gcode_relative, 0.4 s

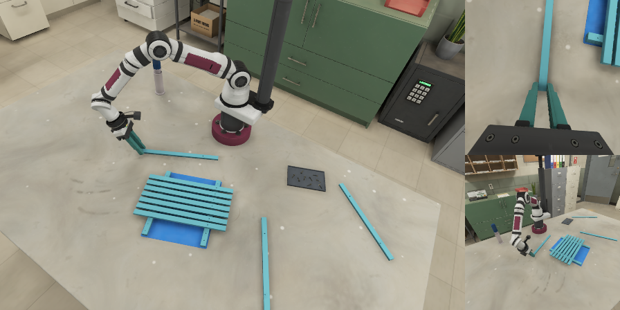R 313 -221 15, -21 37 -91, 87 50 0, 17. Camera 809 435 902, -59 -30 -75, -54 84 9

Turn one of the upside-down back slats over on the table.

G91 G1 X0.0 Y0.0 Z0.0 A0.0 B0.0 C0.0 S30.4
